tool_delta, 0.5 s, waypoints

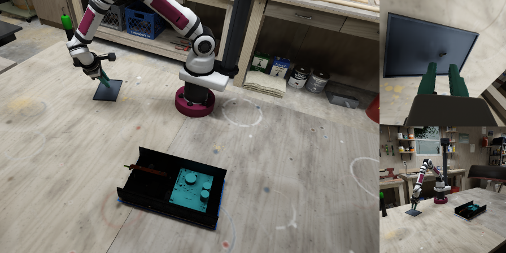R -303 623 839, 13 87 47, -23 -43 87, 17. Camera 1432, 6 72 69, 100 -8 0

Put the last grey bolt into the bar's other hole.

R500492500466488421500
